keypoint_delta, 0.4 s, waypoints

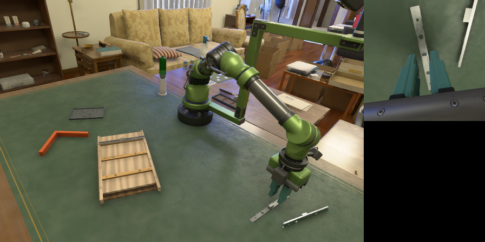R 306 522 451, 0 100 1, 56 0 -83, 20. Camera 1331, 3 53 85, 100 -5 0

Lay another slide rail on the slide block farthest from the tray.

R488527494501500500501499500
